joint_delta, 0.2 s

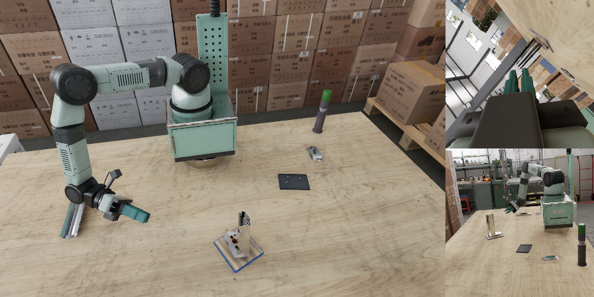R joints 63 72 10 97 59 79 -37, 383 -221 119, 53 84 -15, -58 23 -78, 10. Camera 904 -67 800, -75 13 -65, 18 98 -1

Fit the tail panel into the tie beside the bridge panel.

R521500488452460514452500
